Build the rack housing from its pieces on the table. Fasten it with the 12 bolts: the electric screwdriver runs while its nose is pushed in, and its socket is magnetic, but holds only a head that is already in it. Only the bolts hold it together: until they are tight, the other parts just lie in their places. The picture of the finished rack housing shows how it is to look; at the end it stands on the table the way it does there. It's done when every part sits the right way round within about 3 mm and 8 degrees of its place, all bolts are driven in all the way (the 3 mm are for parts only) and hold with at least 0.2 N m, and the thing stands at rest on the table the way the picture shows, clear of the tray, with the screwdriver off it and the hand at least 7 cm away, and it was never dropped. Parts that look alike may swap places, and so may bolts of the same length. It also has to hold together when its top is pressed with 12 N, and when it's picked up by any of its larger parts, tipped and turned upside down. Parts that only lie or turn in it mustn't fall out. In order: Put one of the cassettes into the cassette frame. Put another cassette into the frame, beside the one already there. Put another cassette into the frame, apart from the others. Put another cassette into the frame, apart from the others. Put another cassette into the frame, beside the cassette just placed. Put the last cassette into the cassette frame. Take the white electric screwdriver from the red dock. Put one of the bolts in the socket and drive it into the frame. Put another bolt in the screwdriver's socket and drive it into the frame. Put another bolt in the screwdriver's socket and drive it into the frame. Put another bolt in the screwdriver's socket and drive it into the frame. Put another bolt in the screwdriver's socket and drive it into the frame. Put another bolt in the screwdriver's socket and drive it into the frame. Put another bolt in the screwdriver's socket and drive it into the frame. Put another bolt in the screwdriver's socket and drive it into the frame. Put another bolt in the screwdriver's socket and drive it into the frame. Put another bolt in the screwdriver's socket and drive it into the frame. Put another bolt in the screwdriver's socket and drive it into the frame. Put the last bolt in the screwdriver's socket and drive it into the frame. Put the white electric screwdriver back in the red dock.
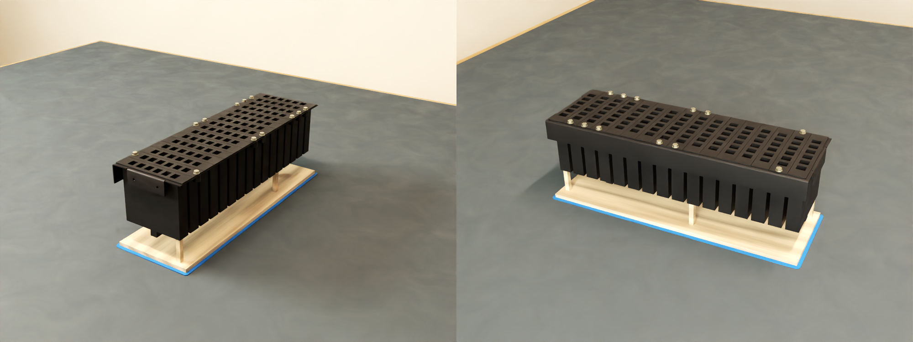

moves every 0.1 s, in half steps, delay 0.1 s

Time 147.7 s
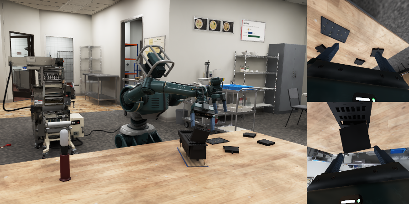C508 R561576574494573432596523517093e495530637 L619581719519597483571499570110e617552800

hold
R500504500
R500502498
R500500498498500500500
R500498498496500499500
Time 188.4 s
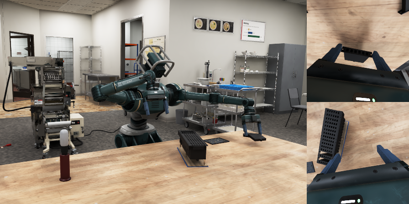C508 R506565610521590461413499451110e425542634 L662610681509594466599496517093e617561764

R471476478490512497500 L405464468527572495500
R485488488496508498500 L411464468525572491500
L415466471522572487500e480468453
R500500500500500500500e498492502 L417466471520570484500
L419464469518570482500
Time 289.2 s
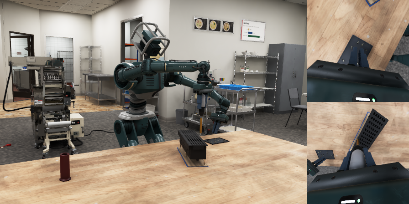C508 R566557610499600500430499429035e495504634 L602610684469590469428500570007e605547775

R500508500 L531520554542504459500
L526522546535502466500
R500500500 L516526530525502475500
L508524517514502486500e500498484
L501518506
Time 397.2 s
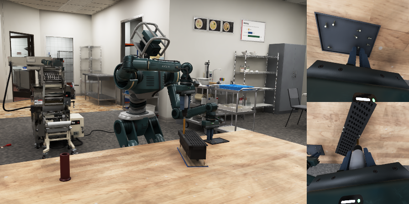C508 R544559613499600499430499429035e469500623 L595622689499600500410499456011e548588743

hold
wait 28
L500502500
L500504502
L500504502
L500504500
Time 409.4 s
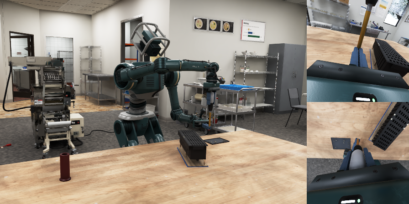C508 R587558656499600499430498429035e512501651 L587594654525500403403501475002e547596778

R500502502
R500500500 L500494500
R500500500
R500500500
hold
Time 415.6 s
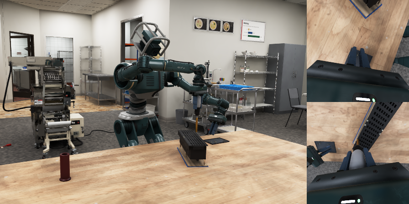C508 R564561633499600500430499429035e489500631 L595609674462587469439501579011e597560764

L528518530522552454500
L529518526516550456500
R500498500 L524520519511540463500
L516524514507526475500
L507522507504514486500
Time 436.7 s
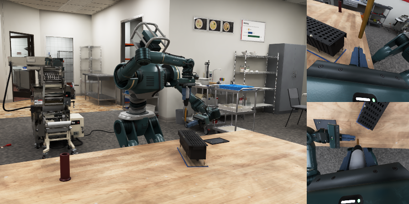C508 R552553668499600499430498429035e486489634 L554594669412528462460501592002e585575764

L484492496
L492498497
L496500498500500500500
hold
hold
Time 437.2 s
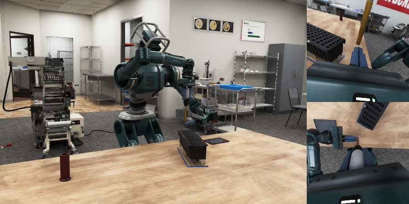C508 R552553668499600499430498429035e486489634 L551593668411521459459501591002e581579764

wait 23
R498502502
R498504504
R495504505
R497504506
R500504502
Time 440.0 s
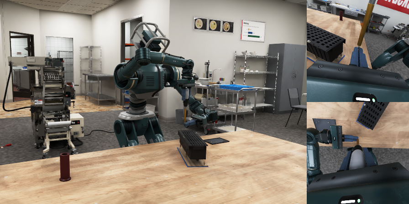C508 R551554669499600499430498429035e486489634 L551593668411521459459501591002e581579764

R500504502
R500504500
R498506500
R498506500
R498510500
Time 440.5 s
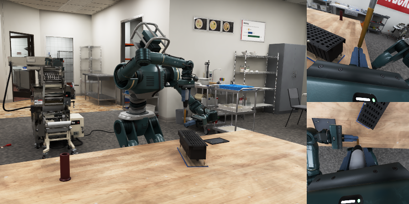C508 R551556669499600499430499429035e486490633 L551593668411521459459501591002e581579764

R498512500
R498512500 L500494500498500504500
R498512500 L500492500495500507500
L498494498494500513500
R500508500 L498496498491500519500
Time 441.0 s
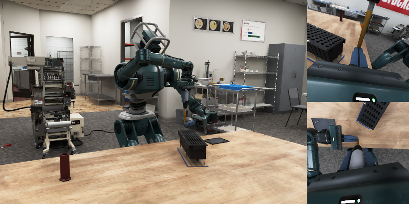C508 R551557669499600499430499429035e486490633 L551593668411518459459501591002e581579764

R500508500 L498496498491500521500
L498494500491500519500
R498508502 L498494500492500515500
L498496500494500513500
R498506500
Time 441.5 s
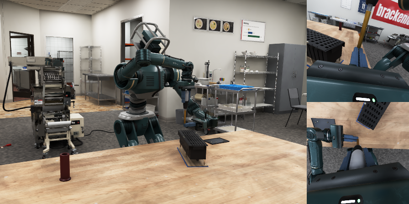C508 R551557669499600499430498429035e486490633 L550593668409501459459501591002e576582762

hold
R500502500 L500494500
R500500502
R500500502
hold
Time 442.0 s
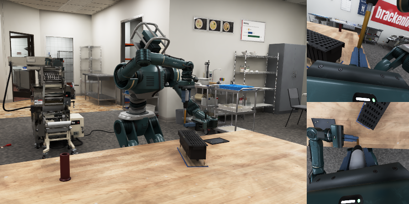C508 R551557669499600499430498429035e486490633 L550593668409499459459501591002e576582762

R498502500
hold
hold
hold
hold
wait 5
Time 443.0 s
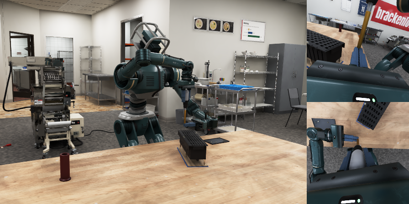C508 R551556669499600499430499429035e486490633 L550593668409499459459501591001e576582762

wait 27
R500502502
R500500502
R500498502
R500496500
L500500500500500502507
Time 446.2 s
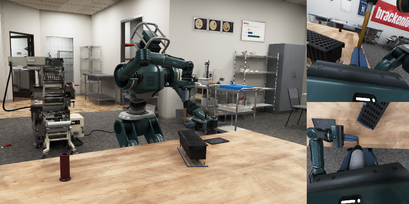C508 R551556669499600499430498429035e486490633 L550593668409499459459501591001e576582762

hold
hold
R500498500
R500496500
R500490500
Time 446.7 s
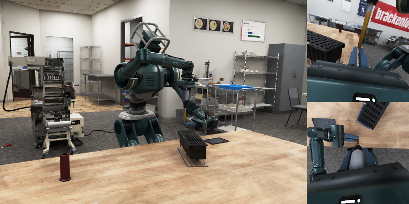C508 R551556669499600499430498429035e486490633 L550593668409498459459501591007e575583762

R499484496
R495478489 L502504502
R491480473 L510508503501498496500
R487490448e468498486 L522512505504498488500
R481500429 L533518506511496477500
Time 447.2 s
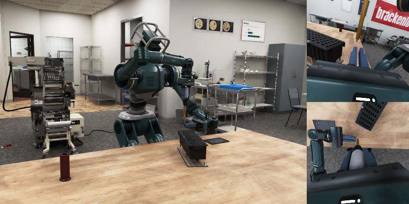C508 R550552665499600499430498429035e484489632 L552594668409500458458501591007e576582762

R479504417 L548524506519492464500
R476508408 L561528508524490453500e553458525
R476508406 L569532509529490445500
R479510417 L575532510531488444500
R483518431 L575530512533488444500
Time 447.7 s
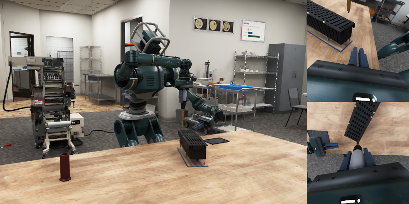C508 R544554641499600499430499429035e472493626 L567601671422545456451500587007e587574767

R488522452 L575528514533488444500
R495522475e492506497 L575528514533488446500
R499518492 L577526516535490448500
R500510500 L578524518539490449500
R500506500 L578522518539488449500
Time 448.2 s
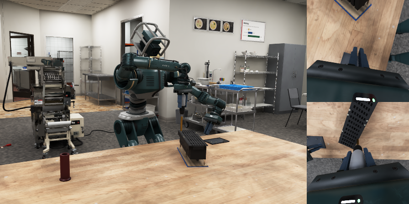C508 R542560632499600499430498429035e468497624 L588609675461588473442499581007e597561766

R500504500 L576522518537488450500
L564522516532490458500
R500502502 L543526512524494471500
L523528507514496484500
R500502500 L510522503507498493500
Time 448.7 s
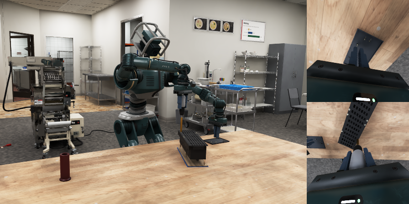C508 R542561632499600499430498429035e468497624 L605615679498600499434499576007e598555755

L502514500
hold
hold
hold
hold
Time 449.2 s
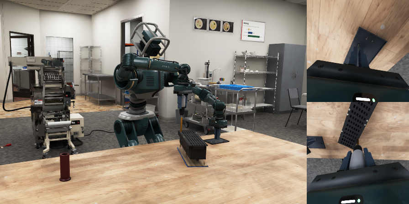C508 R542561632499600499430498429035e468497624 L606618679499600501434499575007e597555754

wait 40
R502502500 L500504500
L500508498e500496498
R502502500500500498500 L500514498500498500500
R502500500 L502518498500496500500
L500518500
R504496501 L500512500
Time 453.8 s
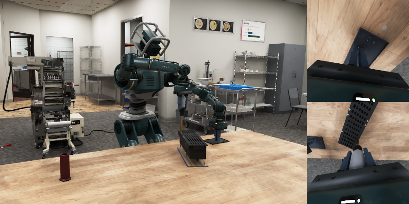C508 R542561632499600499430499429035e468497623 L606621679499600501433499574007e597556753

R502498500 L500508502
R500500500
R498502500 L500502500
R498504500 L500502500498500500497
R498506500
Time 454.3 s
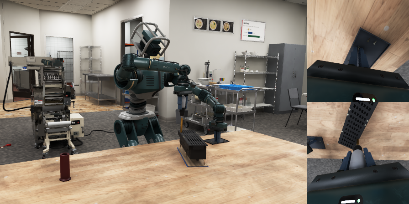C508 R542562632499600499430498429035e468498623 L606623679499600501433499574007e597556753

R498510500
R498512500
R498512500
R498512500
R498512500
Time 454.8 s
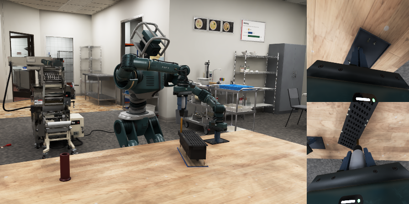C508 R542563632499600499430499429035e468498623 L606623679499600500433500574002e597556754

hold
R498512500
hold
R498512500
hold
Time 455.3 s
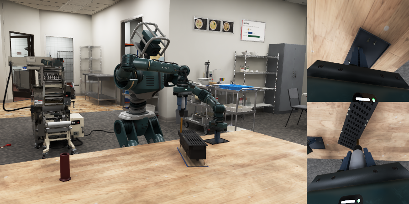C508 R542563632500600499430499429035e468498623 L606623679499600500433500574002e597556754

hold
R498512500
hold
R500512500
hold
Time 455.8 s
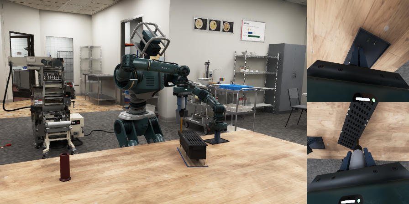C508 R542563632500600499430499429035e467498623 L606623679499600500433500574002e597556754

R498514500
hold
hold
hold
hold
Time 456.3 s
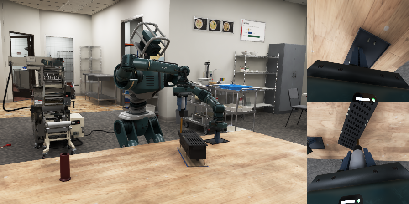C508 R542563632500600499430499429035e468498623 L606623679499600500433500574002e597556754

hold
hold
hold
hold
hold
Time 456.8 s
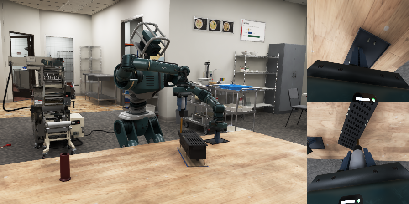C508 R542563632500600499430499429035e468499623 L606623679499600500433500574002e597556754

hold
hold
hold
hold
hold
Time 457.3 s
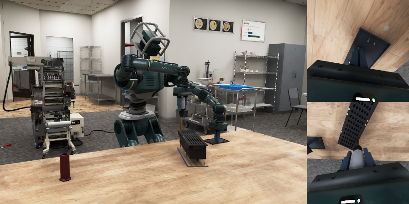C508 R542563632500600499430499429035e468499623 L606623679499600500433500574002e597556754

hold
hold
hold
hold
hold
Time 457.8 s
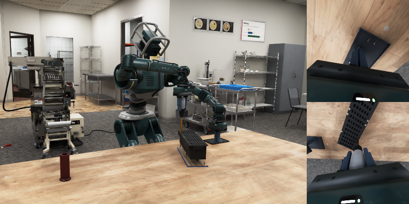C508 R542564632500600499431499428035e468499623 L606623679499600500433500574002e597556754

hold
hold
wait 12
R500506500 L500496498
R500500500 L496490498500500502500
R502490502 L482480496493498509500
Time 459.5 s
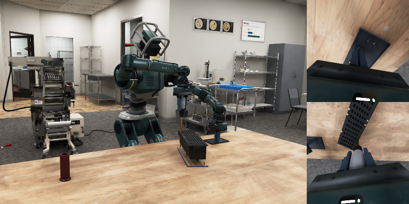C508 R542563632499600499430499429035e468499623 L606622679499600500433499574002e597556754

R503478508 L465472493484498518500
R509466527 L441468490472496529500
R514464548 L421464486463494540500
R520468567e530472518 L411460484458494545500
R524470580 L407458484456496545500e492530565
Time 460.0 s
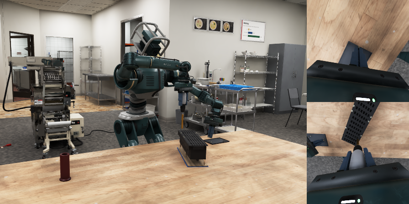C508 R544556639499600499430499429035e470496624 L591614676475594476430500572002e598559763

R525468586 L407456484454496544500
R525468588 L410454482454494546500
R521476583 L412454483454494546500
R519486573 L411452484452494546500
R514500550 L417454485454496542500
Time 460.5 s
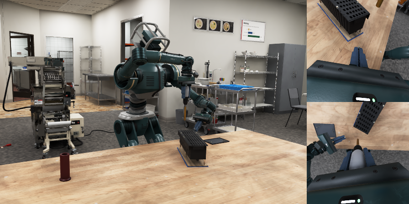C508 R550549662499600499430498429035e481489631 L566601671444557440427500568002e592570779

R509512527e517496510 L427460489457496537500
R503514510 L447470491468496528500
R500512502 L469482494482496518500
R500508500 L484492496491498507500
R500504498 L492500497
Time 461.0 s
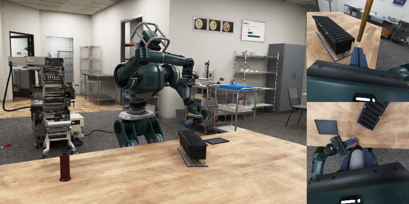C508 R552552668499600499430499429035e485488634 L552593669437522426424501565002e578582785

R500502500
L498500498
hold
hold
hold
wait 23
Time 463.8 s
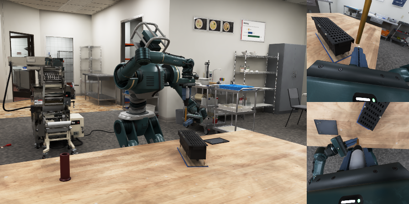C508 R552553668499600499430499429035e485489634 L551593668437521425424501565002e578582785

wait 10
R498500502
R497504506
R495506507
R495504505
R496502501
R498504502
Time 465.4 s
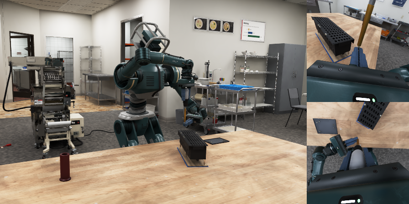C508 R551554669499600499430499429035e485489633 L551593668437521425424501565002e578582785

hold
R500504500
R498506500
R498508500
R498510500
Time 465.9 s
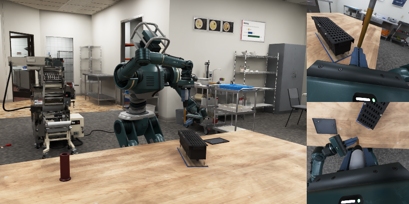C508 R551556669500600499430499429035e485489633 L551593668437521425424501565002e578582785

R498512500 L500496500498500504500
R498512500 L500494500493500505500
R498510500 L500492498489500509500
R498510500 L498492498484500512500
L498494498484500514500
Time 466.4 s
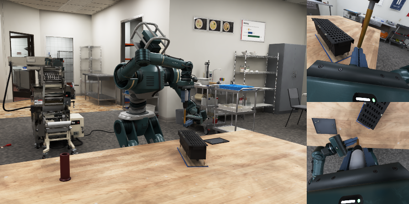C508 R550557669499600499430499429035e485490633 L550593668436515425424501565002e575584785

L498494498482500514500
L498494498484500512500
L498494498489500511500
L498494498493500507500
R500504502
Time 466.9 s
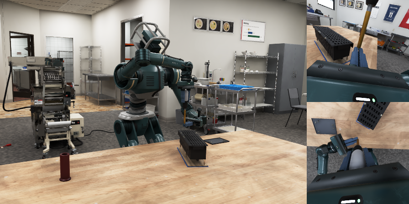C508 R550557669500600499430499429035e485490633 L550593668435499424424501565003e568589783

R500502502 L500496500
R500500502
R500500500
hold
R500502500
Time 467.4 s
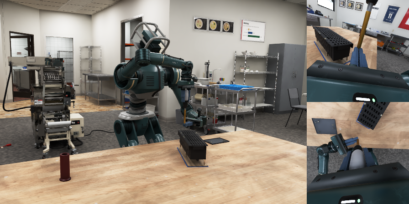C508 R551556669499600499430499429035e486490633 L550593668435498424424501565002e567589783

hold
hold
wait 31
R500500502
R500498502
R500496500
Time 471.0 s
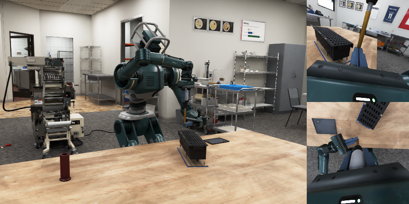C508 R551556669499600499430499429035e486490633 L550593668435498424424501565002e567589783

L500500500500500500507
R500498500
hold
hold
R500496500
R500490500
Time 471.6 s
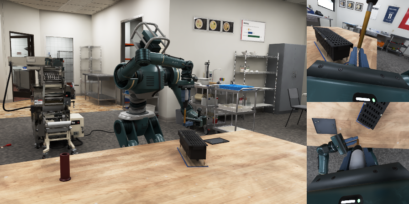C508 R551556669499600499430499429035e486490633 L550592668435498424424501565007e567589783

R501482494 L502502502
R506476485 L504504502
R515482466 L505508505504500497504
R524494443e500506498 L509512509511504489500
R532506421 L513516510523508477500
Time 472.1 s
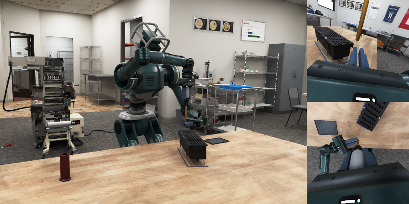C508 R552552665499600499430499429035e485489633 L551593668435500424424501565009e568589783

R536510410 L517520508537514464500
R534514410 L519522509544520455500
R531516419e516518500 L521524513545524451500
R524520441 L524524515541530451500
R514522468 L528522516537536448500
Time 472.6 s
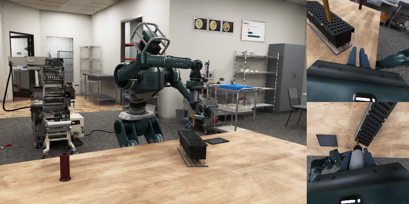C508 R561555643499600500430499429035e487495632 L555599671432545442435501576011e587575779

R506522487 L528520516531542448500
R502516496 L530516516525548449500
R500510500 L534516517521556450500
L536514517514562451500
R498500502 L536514515506568456500
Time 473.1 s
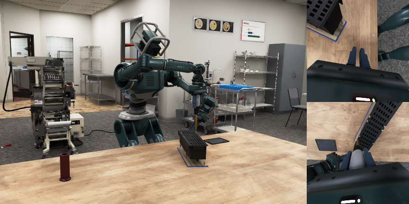C508 R563561638499600499430499429035e489498631 L564604676451586486474501596011e596561759

R500502502 L537512511499574462500e505462458
R500502500 L537510507494578467500
R500500500 L538510505492580471500
L534510504491582477500
L532510504488588484500
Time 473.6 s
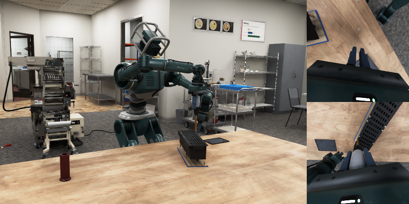C508 R563561638499600499430499429035e489499631 L574608678484598508543500590011e597552749

L532510504487592488500
L532510502489594493500e515480510
L530508502493596495500
R500498500 L530508504494596497500
L526508503494596499500
